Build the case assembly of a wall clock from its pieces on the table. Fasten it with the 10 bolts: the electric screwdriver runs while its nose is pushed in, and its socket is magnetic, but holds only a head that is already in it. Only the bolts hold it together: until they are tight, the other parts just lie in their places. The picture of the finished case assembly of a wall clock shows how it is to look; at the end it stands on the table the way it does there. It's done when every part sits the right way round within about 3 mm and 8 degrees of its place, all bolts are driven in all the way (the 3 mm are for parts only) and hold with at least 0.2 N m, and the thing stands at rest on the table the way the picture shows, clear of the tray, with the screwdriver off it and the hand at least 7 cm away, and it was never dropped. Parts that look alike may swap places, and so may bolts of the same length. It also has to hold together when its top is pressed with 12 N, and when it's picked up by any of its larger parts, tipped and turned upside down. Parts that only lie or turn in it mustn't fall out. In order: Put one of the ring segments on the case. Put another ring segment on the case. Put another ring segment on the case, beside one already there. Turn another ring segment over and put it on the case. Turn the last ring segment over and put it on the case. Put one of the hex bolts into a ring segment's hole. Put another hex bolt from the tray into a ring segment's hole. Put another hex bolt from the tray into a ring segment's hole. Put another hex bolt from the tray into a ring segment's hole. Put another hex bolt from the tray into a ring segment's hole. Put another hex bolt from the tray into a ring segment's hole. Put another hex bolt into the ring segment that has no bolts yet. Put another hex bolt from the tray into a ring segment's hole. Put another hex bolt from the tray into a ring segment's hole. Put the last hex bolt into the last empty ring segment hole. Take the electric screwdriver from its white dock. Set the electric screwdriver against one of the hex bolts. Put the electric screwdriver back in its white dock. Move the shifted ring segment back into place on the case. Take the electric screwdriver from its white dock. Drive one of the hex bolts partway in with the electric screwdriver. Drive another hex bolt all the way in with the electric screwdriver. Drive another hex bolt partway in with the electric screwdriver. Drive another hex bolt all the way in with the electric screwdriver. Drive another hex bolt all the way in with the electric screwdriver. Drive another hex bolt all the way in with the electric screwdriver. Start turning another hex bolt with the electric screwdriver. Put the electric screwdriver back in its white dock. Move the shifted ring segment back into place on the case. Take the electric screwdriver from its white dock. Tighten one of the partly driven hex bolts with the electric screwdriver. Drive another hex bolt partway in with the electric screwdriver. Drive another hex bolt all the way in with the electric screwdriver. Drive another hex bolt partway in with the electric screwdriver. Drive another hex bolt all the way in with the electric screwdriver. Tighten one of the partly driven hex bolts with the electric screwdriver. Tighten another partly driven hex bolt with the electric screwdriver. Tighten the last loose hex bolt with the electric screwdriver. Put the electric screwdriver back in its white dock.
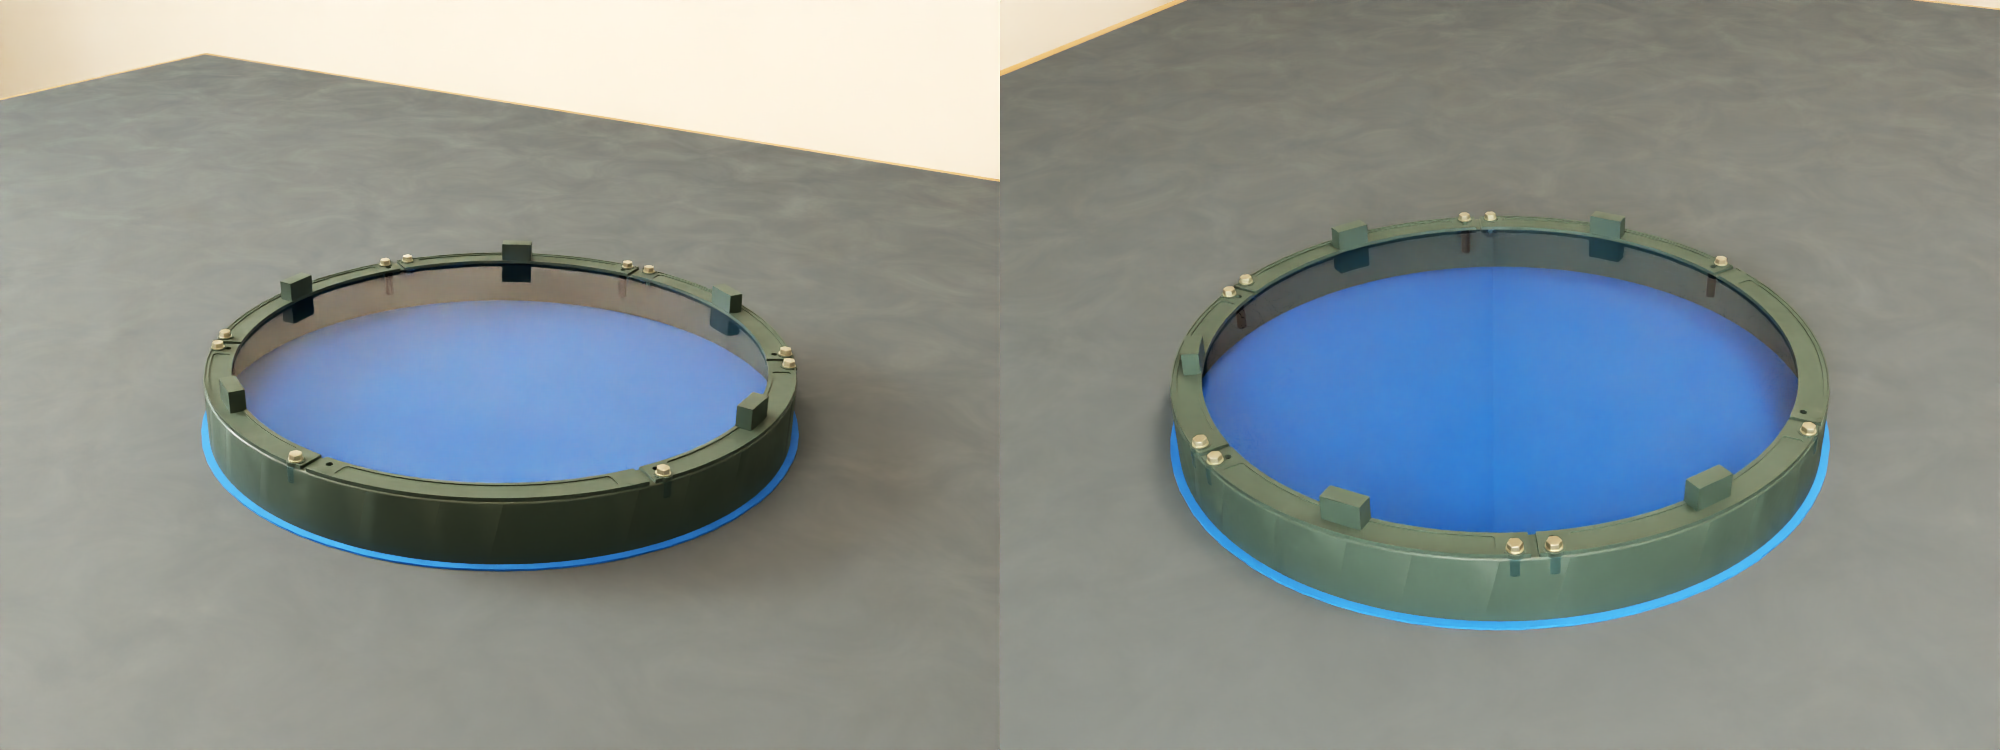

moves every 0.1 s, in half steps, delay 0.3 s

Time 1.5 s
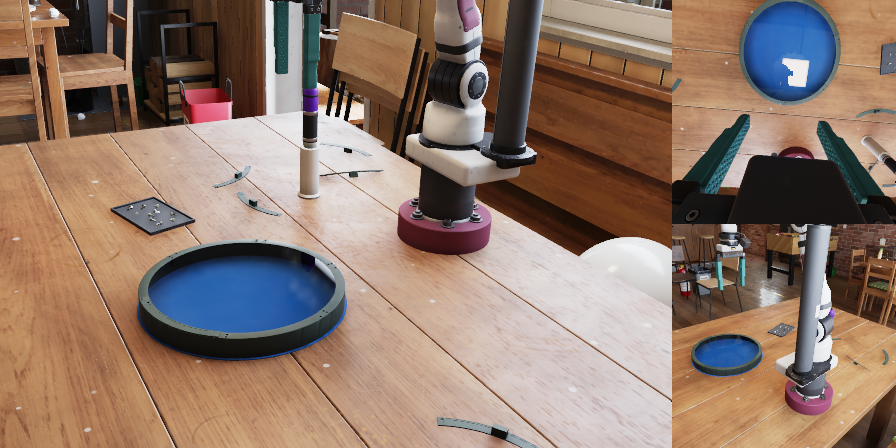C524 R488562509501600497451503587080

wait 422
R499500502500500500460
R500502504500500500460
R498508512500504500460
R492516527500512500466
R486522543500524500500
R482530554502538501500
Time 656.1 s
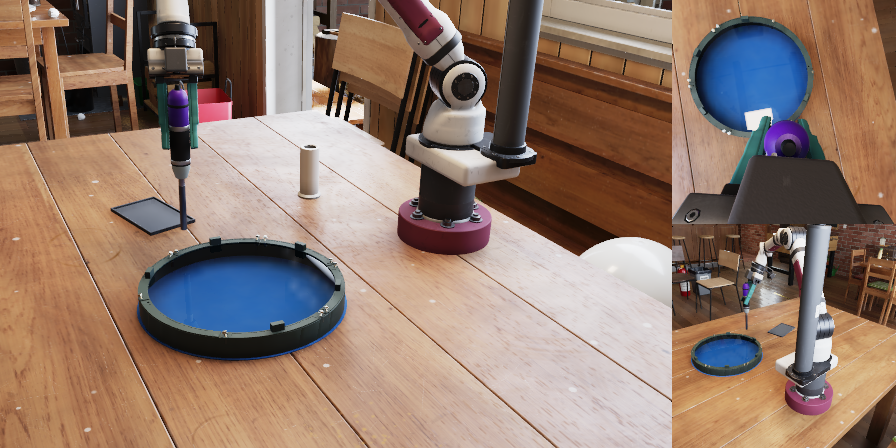C524 R444594526512591461404501473030

R581504530500476496500
R560506523500482496500
R535514512
R518518505501494498500
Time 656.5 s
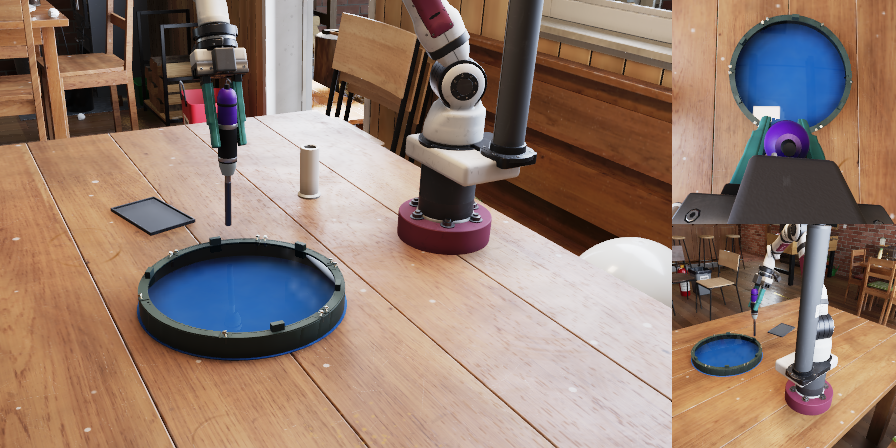C524 R463595534519591464411501454030

R505514503
hold
hold
R500500500
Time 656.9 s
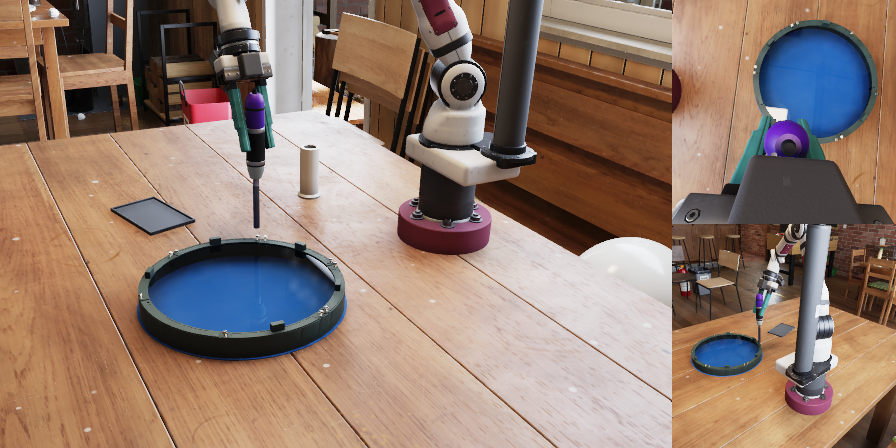C524 R472598537524591466415503447030

hold
hold
hold
hold
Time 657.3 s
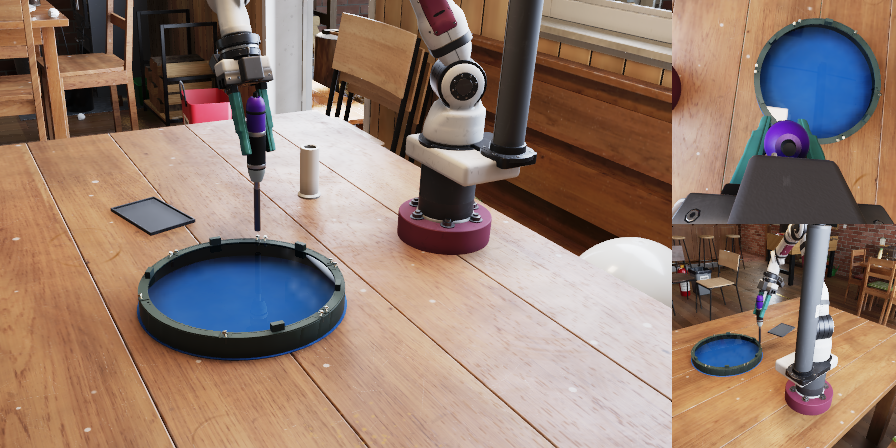C524 R472599537524591466416503446030

hold
hold
R500498500
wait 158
R505500503498500504500
R512502507495500509500
R518504512495500513500
R522506514496500516500
R523508512496500516500
R517508511497500514500
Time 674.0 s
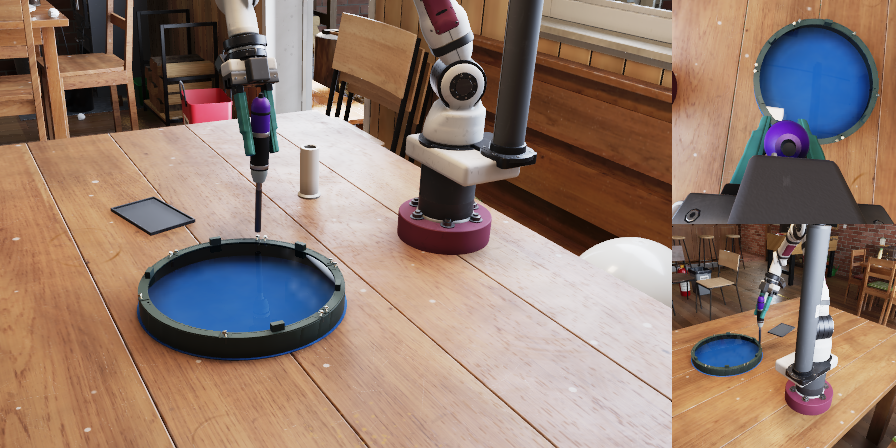C524 R473599538520591464416497446030

R510508507498500508500
R505506503498500504500
R502506501
R500508500
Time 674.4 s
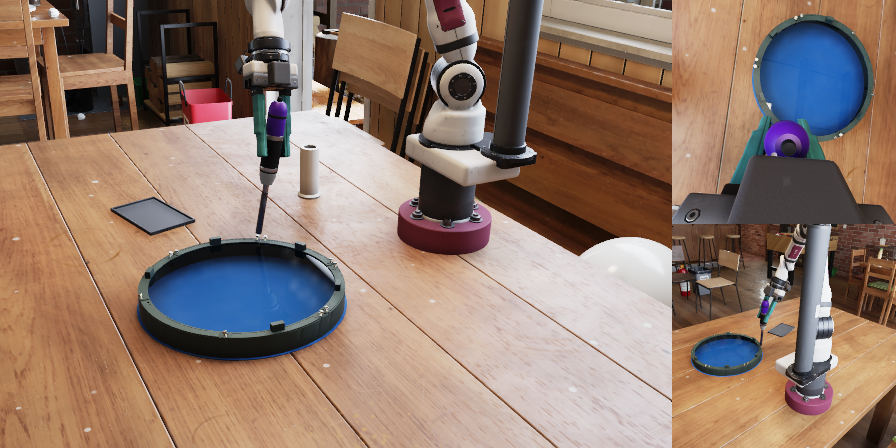C524 R477601540509592461416486447030

R498510499
R498512499
hold
hold
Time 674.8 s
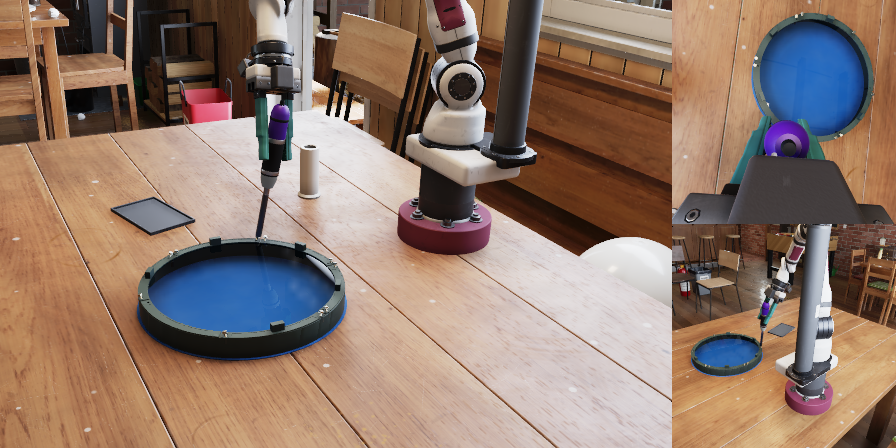C524 R478603540508591461417485447030

R500506500
hold
hold
R498504499
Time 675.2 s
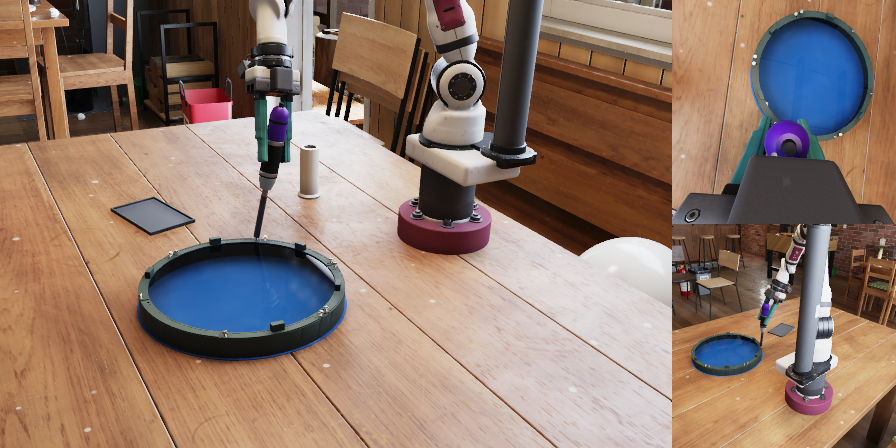C524 R477604540508592461417484447030

R493502496501500494500
R487500495504500488500
R483502493503500486500
R481504494503500486500
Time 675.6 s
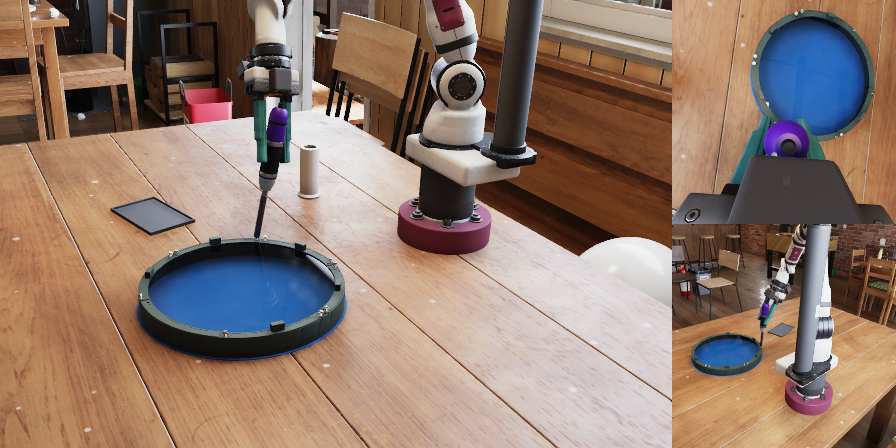C524 R477604540509592461417486447030

R483504493505500487500
R485504494504502488500
R488504496502502492500
R492506498503500495500
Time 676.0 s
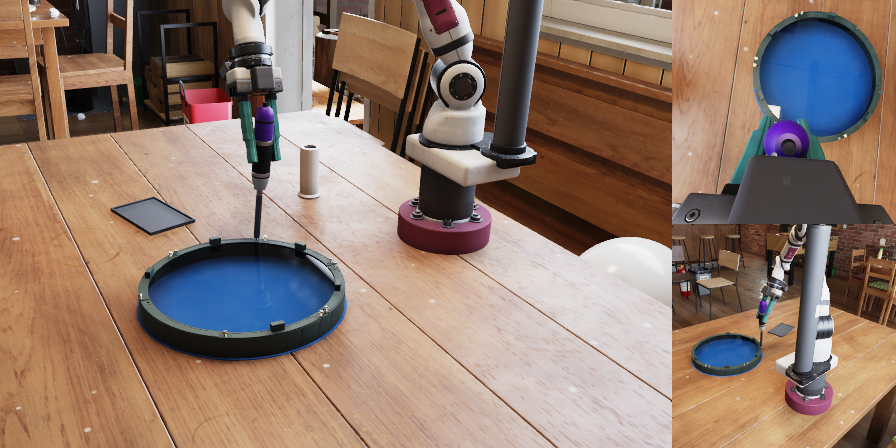C524 R473603539520591464416497446030

hold
hold
hold
hold
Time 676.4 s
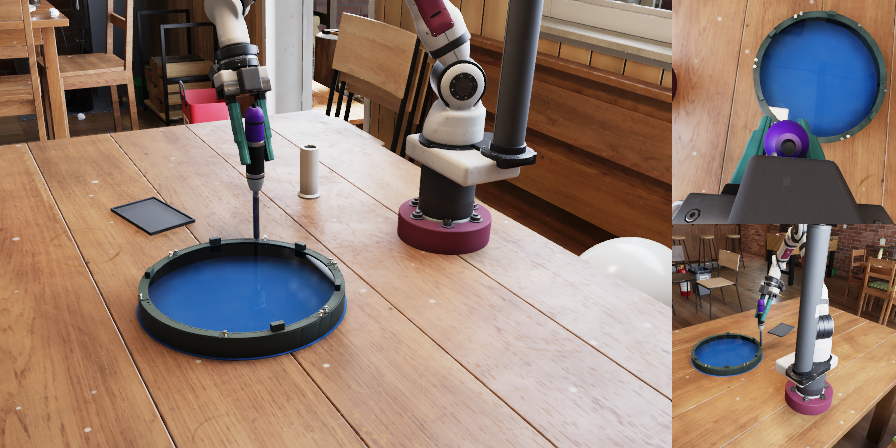C524 R471603538525591466416503446030

hold
hold
hold
hold
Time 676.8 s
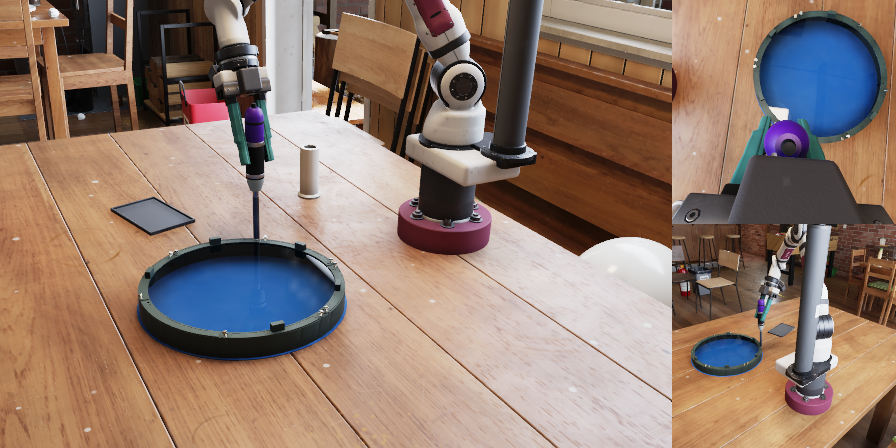C524 R471603538525591466416503446030

hold
hold
R500504500
hold
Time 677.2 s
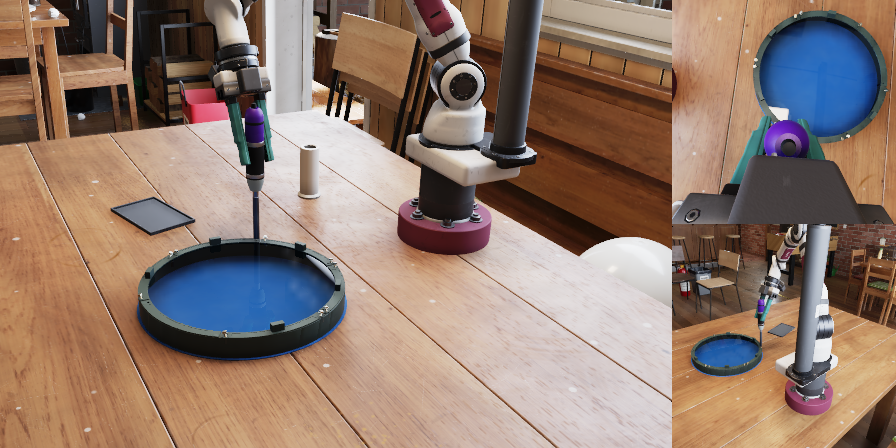C524 R471603538525591466416503446030

hold
R500504500
hold
hold
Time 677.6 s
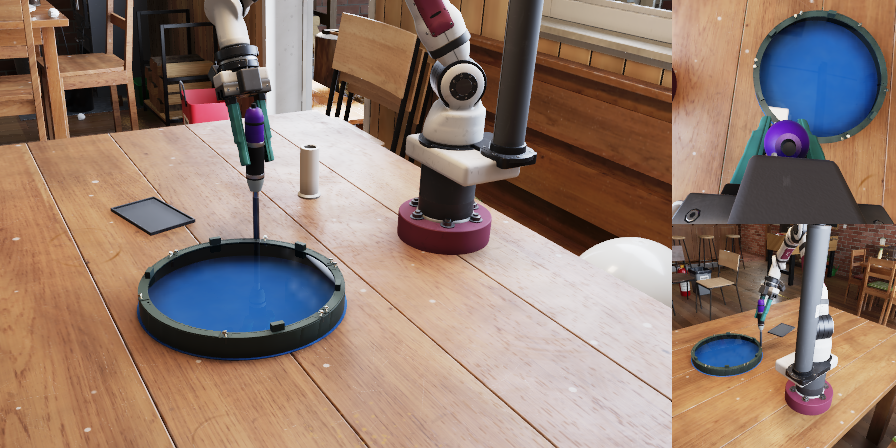C524 R471604538525591466416503446030

hold
hold
R500504500
R502506501
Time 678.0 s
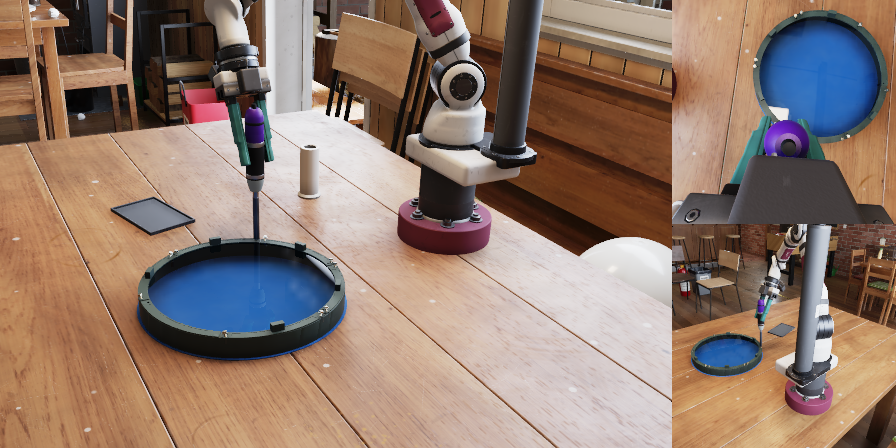C524 R471604538525591466416503446030

R502508501
R500506500500500500500
hold
R501506498
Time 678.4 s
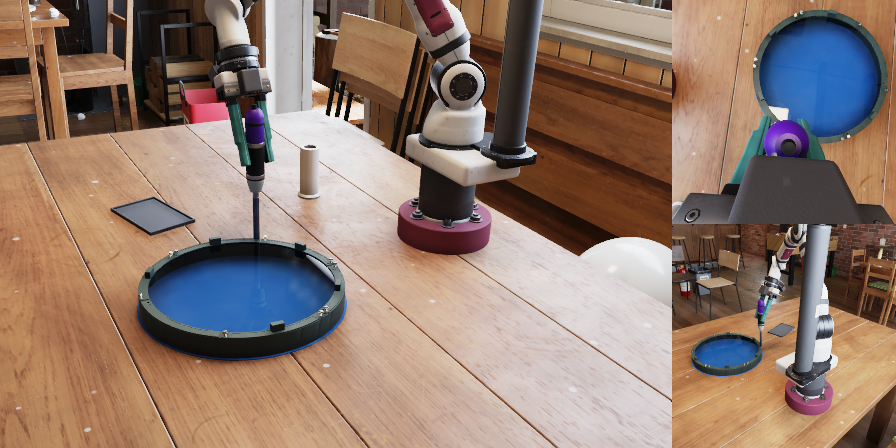C524 R471604538525591466416503446030

hold
hold
hold
R500506500
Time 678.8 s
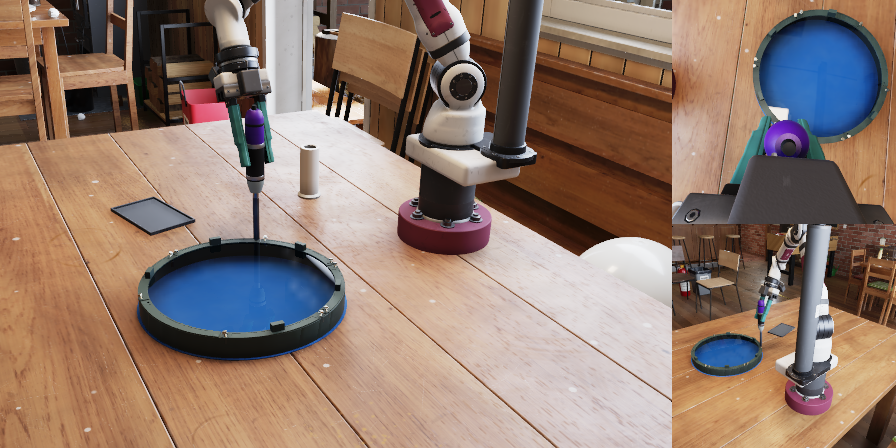C524 R471604538525591466416503446030

hold
hold
hold
R500506500
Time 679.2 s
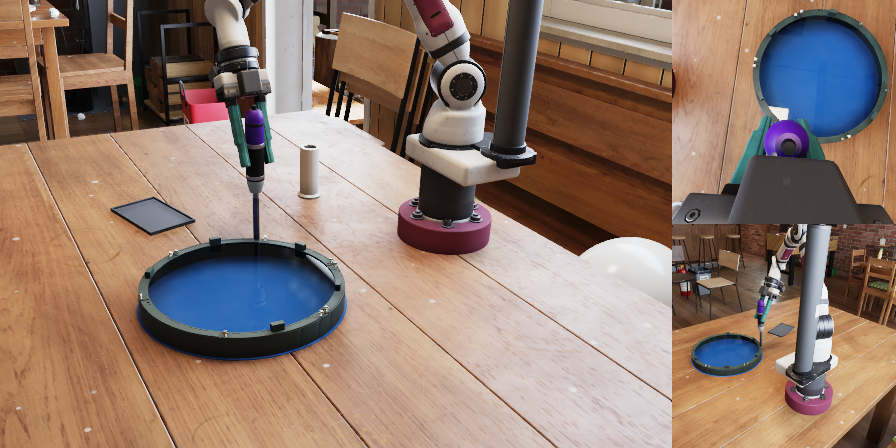C524 R471604538525591466416503446030

hold
R501506498
R501506498
hold
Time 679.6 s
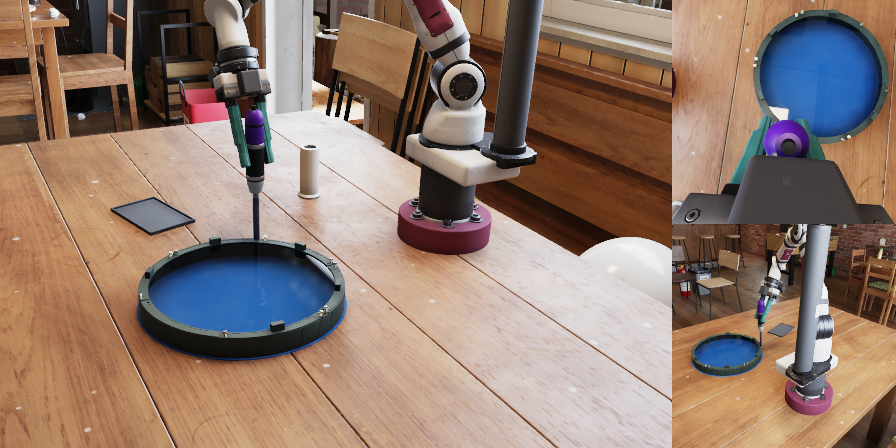C524 R471604538525591466416503446030

hold
hold
hold
hold
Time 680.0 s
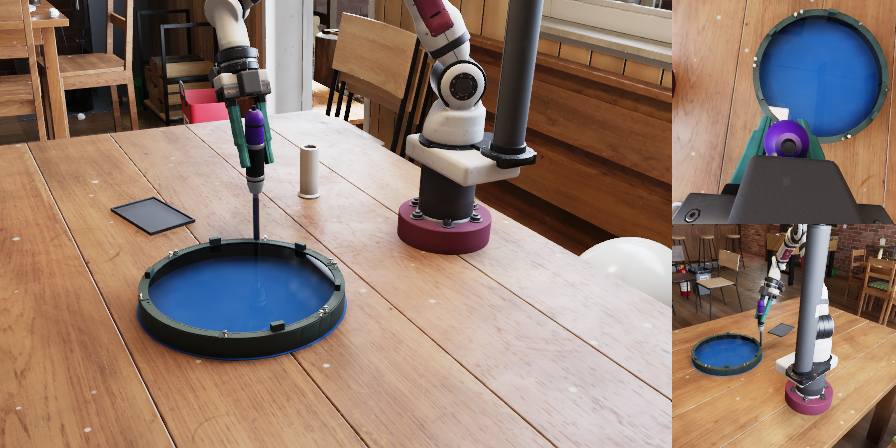C524 R471604538525591466416503446030

hold
hold
hold
hold
hold
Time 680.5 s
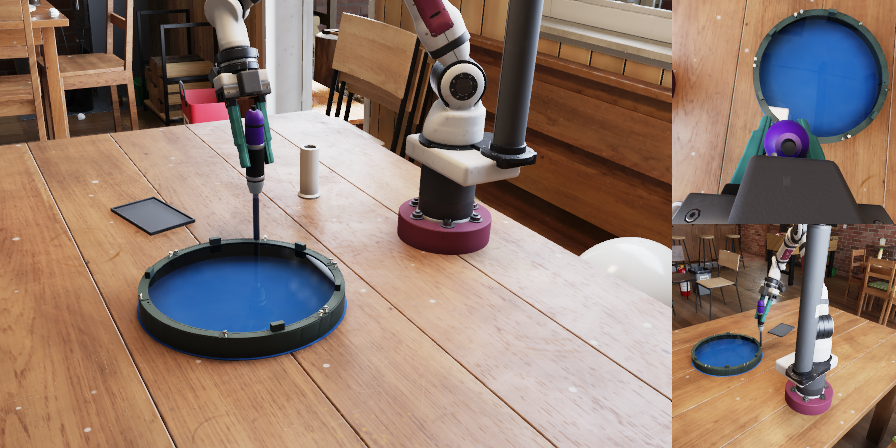C524 R471604538525591466416503446030

hold
hold
hold
hold
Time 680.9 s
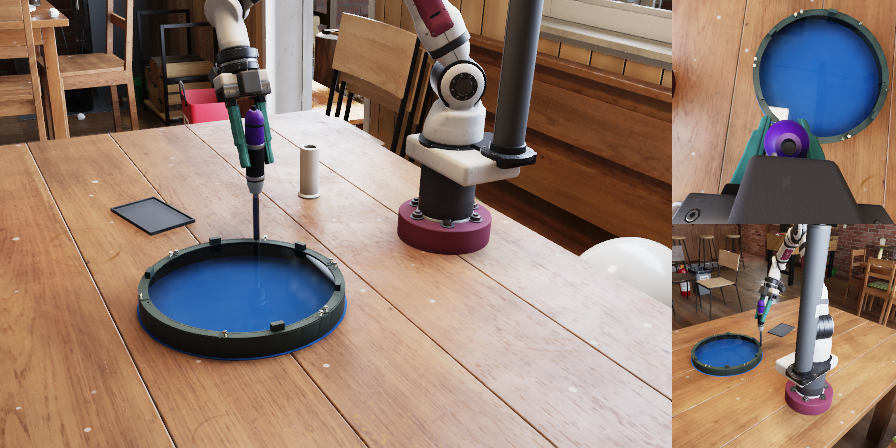C524 R471604538525591466416503446030

hold
R501500498
R501490498
R504470497
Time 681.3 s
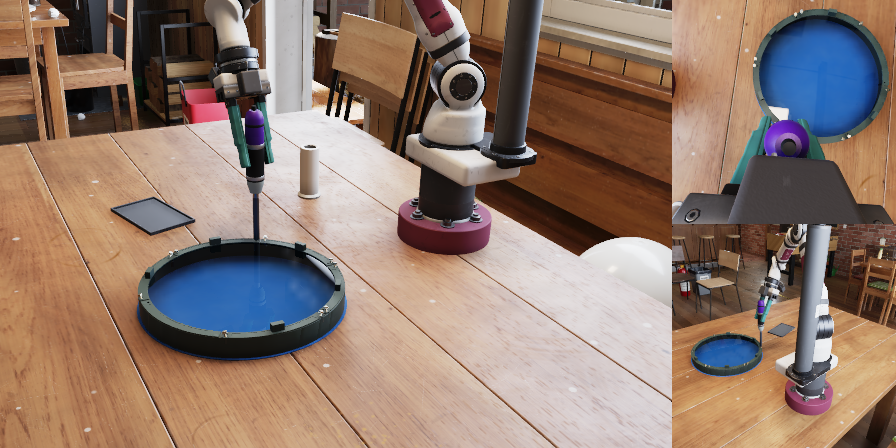C524 R471604538525591466416503446030

R505450498500502500500
R514456496
R521478491
R519500490498498499500
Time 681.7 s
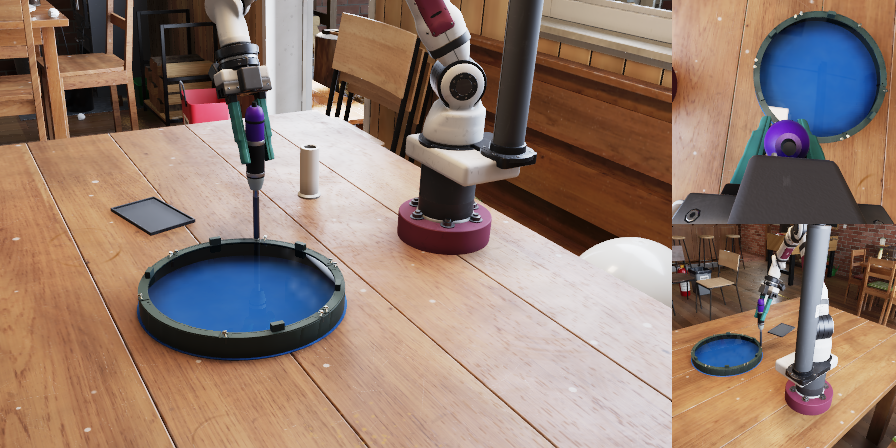C524 R471602538524591466416503446030

R512514495
R505514498
R503508499
hold
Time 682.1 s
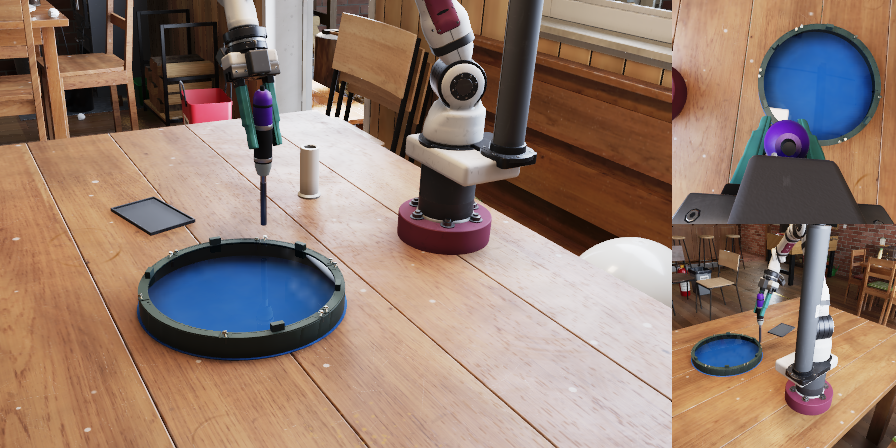C524 R475596536524591466415503447030

hold
hold
hold
hold
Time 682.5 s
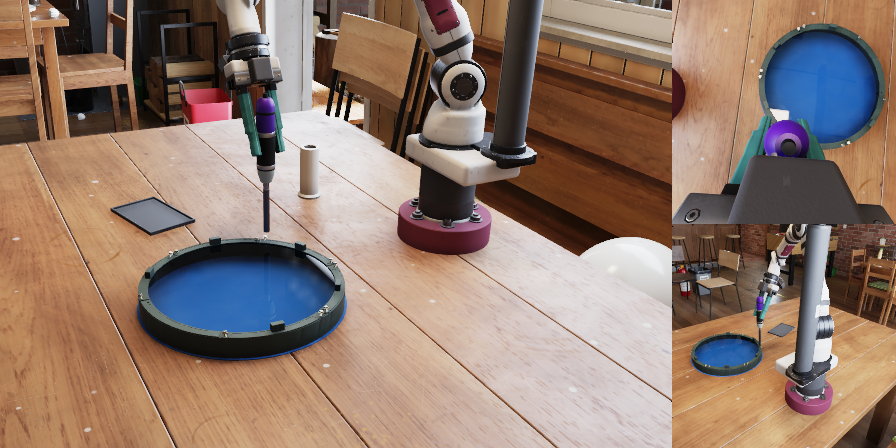C524 R475599536525591466416503447030

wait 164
R499500502
hold
R498502504
R497506505
R496506507
R497506505
R498506504
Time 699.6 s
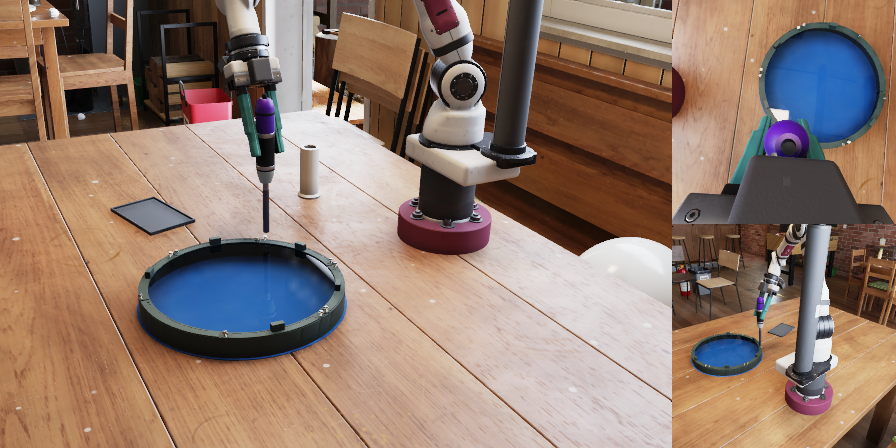C524 R475599537525591466416503446030

R500504504
R501504503
R500506500
R500508500
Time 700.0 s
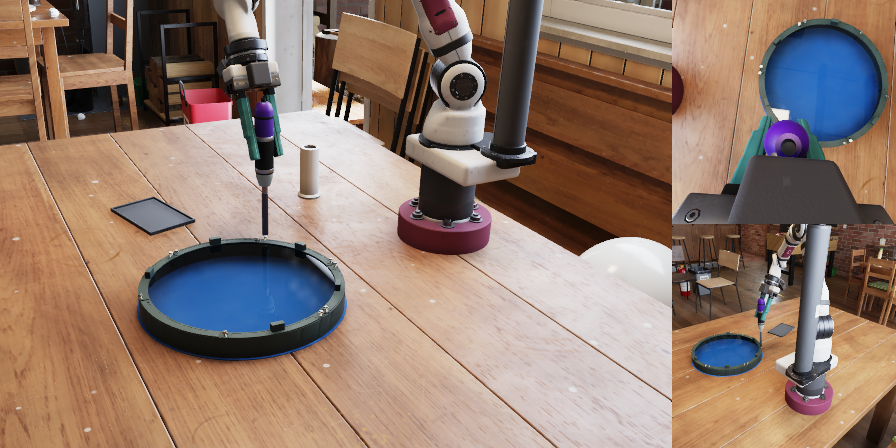C524 R475601538525591466416503446030

R502510501
R502510501
hold
R500506500
